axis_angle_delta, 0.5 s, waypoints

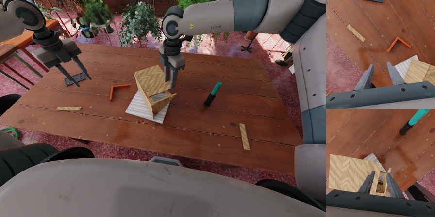R 538 41 226, 0 0 -100, -79 -61 0, 44. L 456 460 257, 0 0 -100, 86 -50 0, 50. Base. Camera 123 14 635, 52 8 -85, 15 -99 0

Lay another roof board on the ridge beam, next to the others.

right position: 0.3 -19.8 -5.2; rotation: 0.00 0.00 1.00 18.9; gripper: 5.0
left position: 0.0 -0.1 0.0; rotation: 0.97 0.26 -0.04 0.1
base: 0.0 0.0 0.0
